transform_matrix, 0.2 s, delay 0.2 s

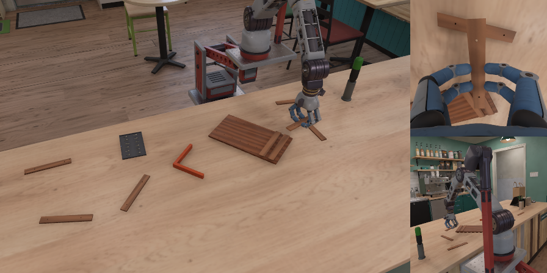R 915 -107 69, 0 0 -100, 97 23 0, 19, tips 18 -18 129, 18 17 130, -18 17 130, -18 -18 130. Base. Camera 1754 -883 928, -70 28 -66, 38 93 0
matrix: -0.228 0.974 0.002 0.915 0.974 0.228 0.003 -0.107 0.002 0.003 -1.000 0.069; gripper: 0.019; thumb: 0.018 -0.018 0.129; index: 0.018 0.017 0.130; middle: -0.018 0.017 0.130; ring: -0.018 -0.018 0.130
base: 0.000 0.000 0.000

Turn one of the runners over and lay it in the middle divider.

matrix: -0.496 0.868 -0.001 0.904 0.868 0.496 -0.004 -0.196 -0.003 -0.003 -1.000 0.063; gripper: 0.004; thumb: 0.018 -0.011 0.126; index: 0.018 0.004 0.123; middle: -0.018 0.004 0.123; ring: -0.018 -0.004 0.123
